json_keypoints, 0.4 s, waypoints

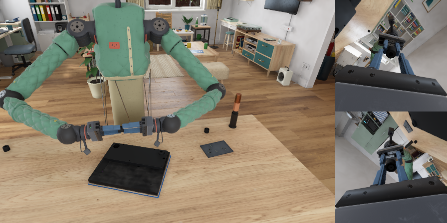R 726 -44 200, 0 100 -1, -50 -1 -87, 28. L 725 -10 200, 0 -100 -1, 50 0 87, 44. Base. Camera 1531 20 758, -84 17 -51, 19 98 1
{"right": {"points": [725.8, -164.2, 200.8, 737.5, -44.0, 220.8, 713.6, -44.3, 178.9]}, "left": {"points": [725.4, 109.6, 200.4, 741.5, -10.5, 227.4, 709.5, -10.3, 172.1]}, "base": [0.0, 0.0, 0.000]}

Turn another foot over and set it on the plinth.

{"right": {"points": [726.2, -163.9, 201.5, 730.6, -43.8, 208.9, 720.6, -44.0, 191.5]}, "left": {"points": [725.3, 105.1, 200.9, 741.5, -15.0, 227.9, 709.4, -14.7, 172.6]}, "base": [0.0, 0.4, 0.000]}
